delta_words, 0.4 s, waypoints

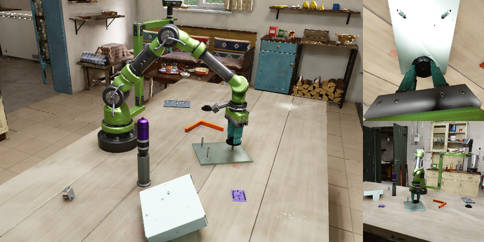R 229 532 1036, 1 100 0, -36 0 93, 37. Camera 1361, 2 41 91, 100 -4 0

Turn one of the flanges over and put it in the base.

R right 1 down 16 near 1 tipaway 0 close 4
